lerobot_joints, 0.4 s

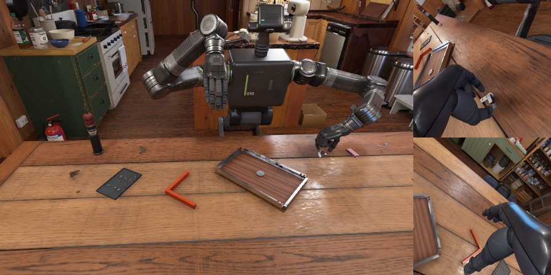R joints 105 48 -46 112 -103 115 -126, 462 -229 338, 0 0 -100, 100 0 0, 96, tips 15 -12 123, 21 106 124, 4 106 125, -13 107 122, -28 104 102. L joints 59 75 -57 118 114 -76 -72, 340 262 34, 0 0 -100, 30 95 -1, 19, tips 15 -23 124, 15 -71 125, 6 -44 75, -10 -40 66, -21 -39 60. Torso joints 181. Base. Camera 1191 -312 658, -84 5 -54, 5 100 0
{"right_j1.pos": 104.8, "right_j2.pos": 47.6, "right_j3.pos": -46.2, "right_j4.pos": 112.2, "right_j5.pos": -103.4, "right_j6.pos": 114.8, "right_j7.pos": -126.4, "right_grip.pos": 100, "right_thumb_x.pos": 14.9, "right_thumb_y.pos": -11.9, "right_thumb_z.pos": 123.1, "right_index_x.pos": 21.1, "right_index_y.pos": 105.6, "right_index_z.pos": 124.2, "right_middle_x.pos": 3.9, "right_middle_y.pos": 106.2, "right_middle_z.pos": 125.3, "right_ring_x.pos": -12.6, "right_ring_y.pos": 106.7, "right_ring_z.pos": 121.6, "right_little_x.pos": -28.2, "right_little_y.pos": 104.3, "right_little_z.pos": 102.2, "left_j1.pos": 59.4, "left_j2.pos": 75.4, "left_j3.pos": -56.7, "left_j4.pos": 117.9, "left_j5.pos": 114.2, "left_j6.pos": -76.2, "left_j7.pos": -72.3, "left_grip.pos": 20, "left_thumb_x.pos": 14.9, "left_thumb_y.pos": -23.1, "left_thumb_z.pos": 124.4, "left_index_x.pos": 15.4, "left_index_y.pos": -70.8, "left_index_z.pos": 125.4, "left_middle_x.pos": 6.2, "left_middle_y.pos": -43.7, "left_middle_z.pos": 74.6, "left_ring_x.pos": -9.6, "left_ring_y.pos": -40.3, "left_ring_z.pos": 66.4, "left_little_x.pos": -21.2, "left_little_y.pos": -39.1, "left_little_z.pos": 59.7, "t1.pos": 181.2, "forward.pos": 0.0, "left.pos": 0.0, "turn_left.pos": 0.0}

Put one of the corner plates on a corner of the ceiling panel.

{"right_j1.pos": 104.8, "right_j2.pos": 47.6, "right_j3.pos": -46.2, "right_j4.pos": 112.2, "right_j5.pos": -103.4, "right_j6.pos": 114.8, "right_j7.pos": -126.4, "right_grip.pos": 100, "right_thumb_x.pos": 14.9, "right_thumb_y.pos": -11.9, "right_thumb_z.pos": 123.1, "right_index_x.pos": 21.1, "right_index_y.pos": 105.6, "right_index_z.pos": 124.2, "right_middle_x.pos": 3.9, "right_middle_y.pos": 106.2, "right_middle_z.pos": 125.3, "right_ring_x.pos": -12.6, "right_ring_y.pos": 106.7, "right_ring_z.pos": 121.6, "right_little_x.pos": -28.2, "right_little_y.pos": 104.3, "right_little_z.pos": 102.2, "left_j1.pos": 58.0, "left_j2.pos": 75.3, "left_j3.pos": -57.3, "left_j4.pos": 117.9, "left_j5.pos": 113.2, "left_j6.pos": -74.8, "left_j7.pos": -73.2, "left_grip.pos": 20, "left_thumb_x.pos": 15.0, "left_thumb_y.pos": -23.4, "left_thumb_z.pos": 124.4, "left_index_x.pos": 15.3, "left_index_y.pos": -71.0, "left_index_z.pos": 125.3, "left_middle_x.pos": 6.1, "left_middle_y.pos": -44.0, "left_middle_z.pos": 74.4, "left_ring_x.pos": -9.7, "left_ring_y.pos": -40.3, "left_ring_z.pos": 66.5, "left_little_x.pos": -21.2, "left_little_y.pos": -39.1, "left_little_z.pos": 60.1, "t1.pos": 181.2, "forward.pos": 0.0, "left.pos": 0.0, "turn_left.pos": 0.0}
